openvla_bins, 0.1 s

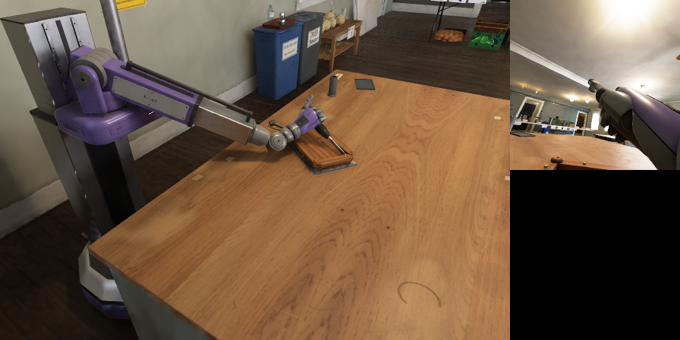R 250 -221 1334, 64 -18 75, 48 -66 -57, 0, tips 66 95 79, 22 35 70, 5 34 73, -11 31 73, -28 43 76. Base. Camera 698, -2 -82 -58

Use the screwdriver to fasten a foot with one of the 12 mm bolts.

129 129 127 128 128 128 0 128 128 128 128 128 128 128 128 128 128 128 128 128 128 128 128 128 128
